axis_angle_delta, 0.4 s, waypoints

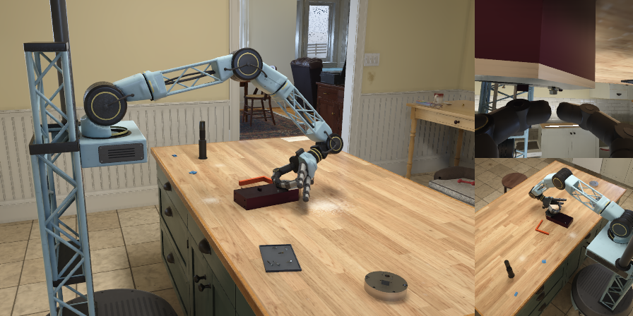R 647 -119 835, -87 -22 -43, 25 -97 0, 5, tips 0 -15 158, 30 124 158, 0 13 160, -30 122 159. Camera -14 -1526 1362, 32 91 -26, 94 -33 0

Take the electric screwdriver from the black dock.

position: 0.0 0.0 0.3; rotation: -0.27 0.93 -0.26 0.1; gripper: 0.6; thumb: 0.0 -0.1 0.0; index: 0.0 0.0 0.0; middle: 0.0 0.0 0.0; ring: 0.0 0.4 -0.3
